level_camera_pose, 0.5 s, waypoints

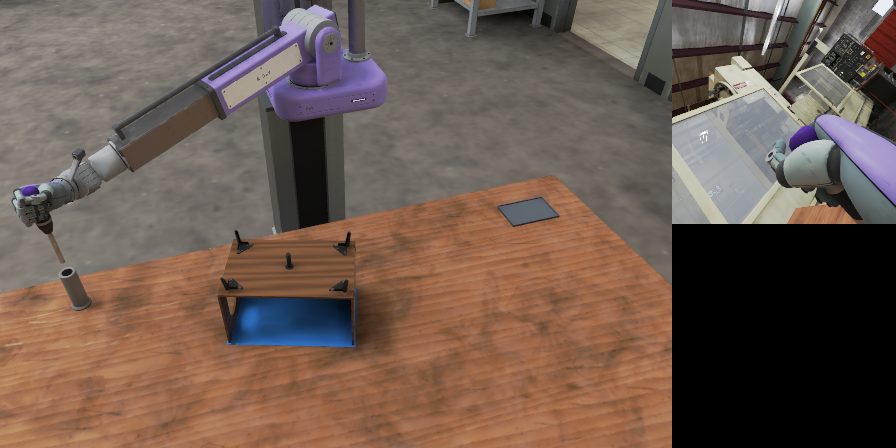R -639 694 890, 44 -11 -89, -87 -30 -39, 0, tips 36 65 102, 19 32 73, 6 29 74, -8 26 69, -20 27 68. Base. Camera 1031, -2 64 77, 100 3 0
R340673472544489411413470461000t500500500i500500500m500500500r500500500l500500500 B500500500

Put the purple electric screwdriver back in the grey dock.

R339677473544489411413470461000t498503499i501499493m500501499r499503484l502500485
